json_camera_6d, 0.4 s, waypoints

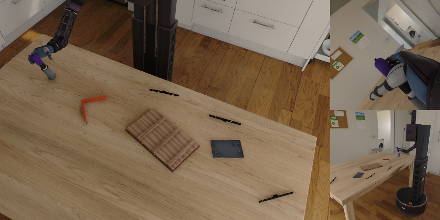R -629 -260 1475, 24 71 -66, -96 8 -26, 81, tips 13 -10 104, 18 90 104, 4 86 105, -10 84 103, -26 85 87. Base. Camera 1208, 6 -62 -79
{"arm": {"position": [-0.629, -0.260, 1.475], "rotation": [0.135, -0.697, -0.704, -0.961, 0.080, -0.265], "gripper": 0.081, "thumb": [0.013, -0.010, 0.104], "index": [0.018, 0.090, 0.104], "middle": [0.004, 0.086, 0.105], "ring": [-0.010, 0.084, 0.103], "little": [-0.026, 0.085, 0.087]}, "base": [0.000, 0.000, 0.000]}

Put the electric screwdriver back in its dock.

{"arm": {"position": [-0.630, -0.263, 1.476], "rotation": [0.132, -0.705, -0.697, -0.963, 0.077, -0.260], "gripper": 0.080, "thumb": [0.013, -0.010, 0.104], "index": [0.017, 0.090, 0.104], "middle": [0.004, 0.089, 0.105], "ring": [-0.011, 0.090, 0.102], "little": [-0.023, 0.089, 0.085]}, "base": [0.000, 0.000, 0.000]}
